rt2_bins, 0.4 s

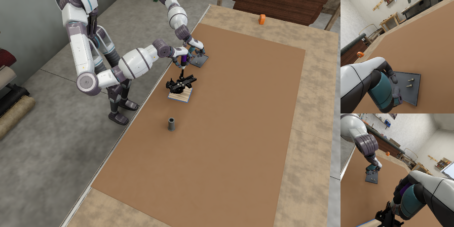R 673 -66 979, 16 13 -98, 56 80 20, 25, tips 21 37 152, 33 82 154, 9 83 153. L 665 245 796, 0 0 -100, -83 -56 0, 2, tips 24 -42 133, 27 -75 135, 9 -55 93. Base. Camera 1094 -1167 2033, -25 54 -80, 91 42 0

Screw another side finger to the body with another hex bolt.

0 127 126 124 131 125 128 234 128 128 128 128 128 128 128 128 128 128 128 128 128 128 128 250 128 128 128 128 128 128 128 128 128 128 128 128
